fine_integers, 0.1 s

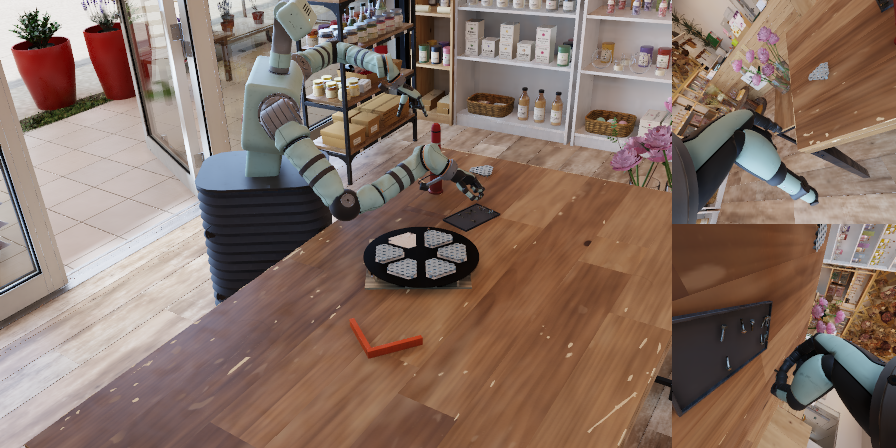R 649 -286 69, 51 -61 -61, 70 71 -13, 0, tips 15 34 90, 16 45 91, 5 37 57. L 501 262 145, 0 1 -100, -98 17 0, 61, tips 13 11 103, 13 -89 104, 5 -37 62. Base. Camera 302 -2095 1007, -4 88 -48, 100 1 -7
64935,-28567,6878,8041,21412,-5579,0,1523,3408,8963,1583,4503,9068,543,3700,5653,50052,26209,14550,-20143,24015,94,6058,1276,1060,10319,1281,-8863,10396,506,-3654,6230,0,0,0

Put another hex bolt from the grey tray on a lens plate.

64975,-28657,7233,7284,20993,-5648,35,1535,3578,8897,1594,4349,8980,540,3707,5675,50054,26208,14551,-20144,24014,97,6067,1266,1015,10280,1290,-8855,10422,509,-3657,6193,-5,-6,4
